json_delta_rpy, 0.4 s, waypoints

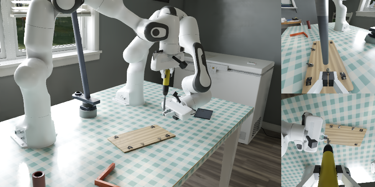R 438 102 308, 1 0 -100, -18 -98 0, 29. L 441 122 98, -41 -87 -26, -91 42 -1, 2. Camera 1085 -1031 635, -55 78 -31, 81 59 5

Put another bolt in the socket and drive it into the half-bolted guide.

{"right": {"position": {"x": -0.1, "y": 3.6, "z": -3.1}, "rotation": {"roll": 0.0, "pitch": 0.0, "yaw": 11.1}, "grip": 0.00}, "left": {"position": {"x": 0.0, "y": 0.0, "z": 0.1}, "grip": 0.00}}
